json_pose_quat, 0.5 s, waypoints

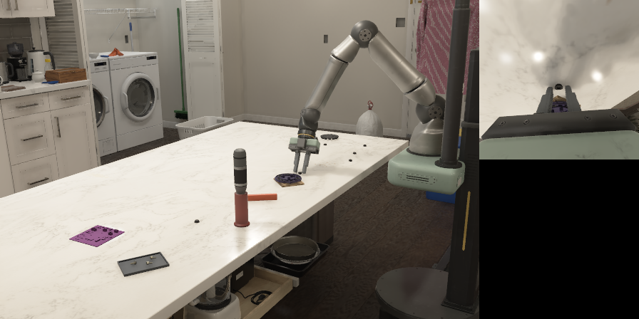R 436 300 18, -7 50 -87, -99 -14 0, 24. Base. Camera -461 1952 604, 56 -78 -28, -82 -57 -3
{"arm": {"position": [0.436, 0.300, 0.018], "rotation": [0.171, -0.729, 0.633, 0.195], "gripper": 0.024}, "base": [0.000, 0.000, 0.000]}

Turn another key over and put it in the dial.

{"arm": {"gripper": 0.026}}
